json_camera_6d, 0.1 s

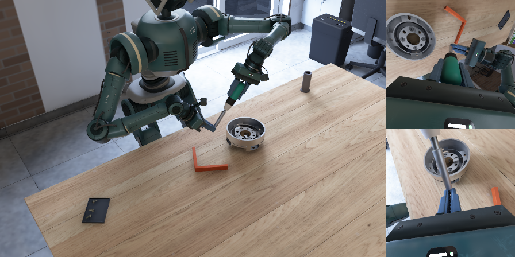R 77 -2 1679, 71 42 56, 27 58 -77, 4. L 163 -134 1611, -46 78 43, -85 -24 -47, 35. Base. Camera 1130, -2 -79 -61
{"right": {"position": [0.077, -0.002, 1.679], "rotation": [0.648, -0.699, -0.302, 0.267, 0.580, -0.769], "gripper": 0.004}, "left": {"position": [0.163, -0.134, 1.611], "rotation": [0.262, 0.577, -0.774, -0.850, -0.242, -0.468], "gripper": 0.035}, "base": [0.000, 0.000, 0.000]}

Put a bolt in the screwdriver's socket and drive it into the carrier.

{"right": {"position": [0.077, -0.002, 1.679], "rotation": [0.650, -0.698, -0.301, 0.266, 0.580, -0.770], "gripper": 0.000}, "left": {"position": [0.163, -0.135, 1.611], "rotation": [0.262, 0.581, -0.770, -0.849, -0.241, -0.471], "gripper": 0.015}, "base": [0.000, 0.000, 0.000]}
